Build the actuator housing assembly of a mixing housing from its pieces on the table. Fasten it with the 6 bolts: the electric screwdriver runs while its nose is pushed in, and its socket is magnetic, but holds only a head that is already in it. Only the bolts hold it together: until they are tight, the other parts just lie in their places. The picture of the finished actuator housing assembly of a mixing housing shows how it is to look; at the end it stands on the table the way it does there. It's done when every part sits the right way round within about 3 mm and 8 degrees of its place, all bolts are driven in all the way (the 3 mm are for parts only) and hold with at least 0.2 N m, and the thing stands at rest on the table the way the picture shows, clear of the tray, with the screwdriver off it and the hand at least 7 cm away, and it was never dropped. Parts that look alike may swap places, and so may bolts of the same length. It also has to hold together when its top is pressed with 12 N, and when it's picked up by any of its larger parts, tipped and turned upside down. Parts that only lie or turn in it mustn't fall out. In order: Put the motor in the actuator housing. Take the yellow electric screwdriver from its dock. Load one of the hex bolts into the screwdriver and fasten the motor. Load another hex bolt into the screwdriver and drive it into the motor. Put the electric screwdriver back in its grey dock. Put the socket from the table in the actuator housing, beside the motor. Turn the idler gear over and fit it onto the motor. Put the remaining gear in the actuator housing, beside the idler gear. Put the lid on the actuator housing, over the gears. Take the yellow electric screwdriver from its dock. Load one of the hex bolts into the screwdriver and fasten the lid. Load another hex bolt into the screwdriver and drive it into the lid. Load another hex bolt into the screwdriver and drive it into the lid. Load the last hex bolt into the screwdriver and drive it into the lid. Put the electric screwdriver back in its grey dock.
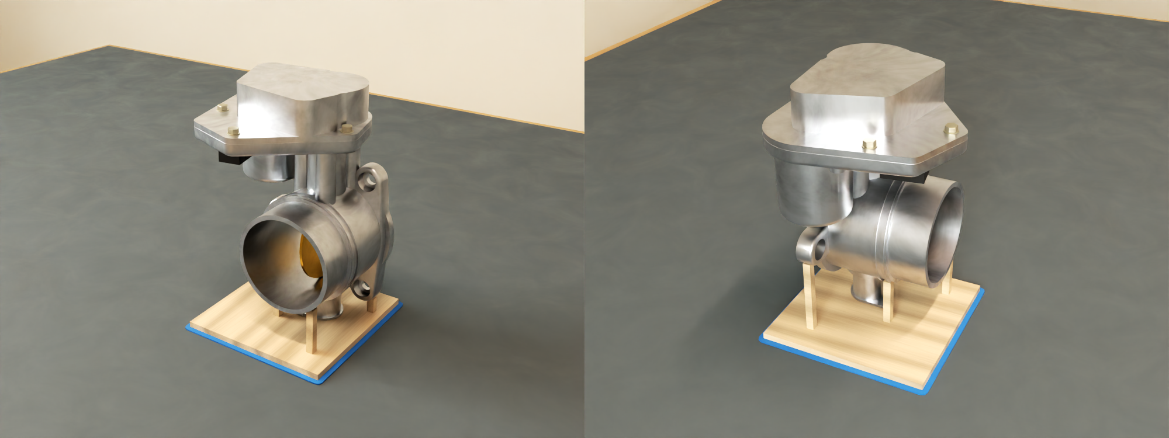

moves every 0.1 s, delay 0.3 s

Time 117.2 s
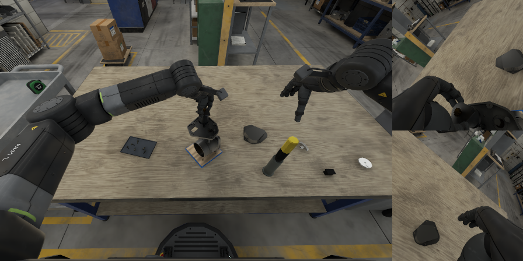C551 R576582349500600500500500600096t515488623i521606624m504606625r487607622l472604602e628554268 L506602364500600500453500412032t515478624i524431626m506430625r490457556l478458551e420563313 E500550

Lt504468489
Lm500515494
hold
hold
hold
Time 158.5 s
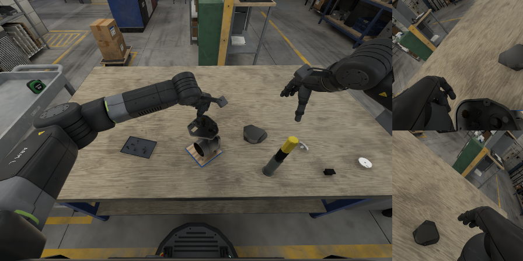C551 R576582350500600500500500600096t515488623i521606624m504606625r487607622l472604602e628554269 L505611364501600500459500409041t515496624i516422610m506457574r490460566l479461560e421567313 E500550

Lt501491495i501505500
Lt501489499
Lt500497499i501504499m500500499l500500499
Lt500493498i501510496m500500497r500500497l500500498
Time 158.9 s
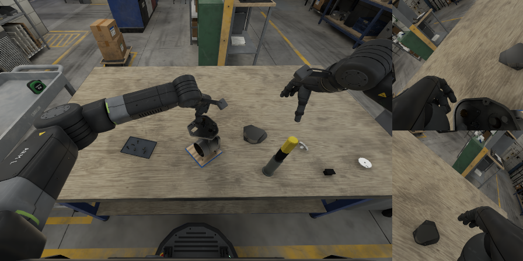C551 R576583350500600500500500600096t515488623i521606624m504606625r487607622l472604602e628554269 L505612364501600500460501408023t517482607i517431608m506457574r490460566l479461560e421568312 E500550

Lt501486494i503516492m500500497l501500497
Lt501485495m500500497r500500497
Lt500504502i498491504m500500502r500500502l500500502
Lm500500503r500500502l500500502
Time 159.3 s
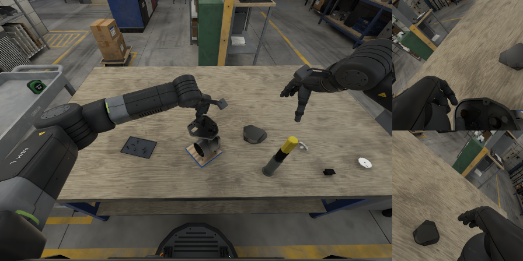C551 R576583350500600500500500600096t515488623i521606624m504606625r487607622l472604602e628554269 L505611364501600500460501408009t517472605i518440605m506457572r490460564l479461558e421568312 E500550

Lr500500502
Lr500500501l500500501
Lr500500501
Li500499500
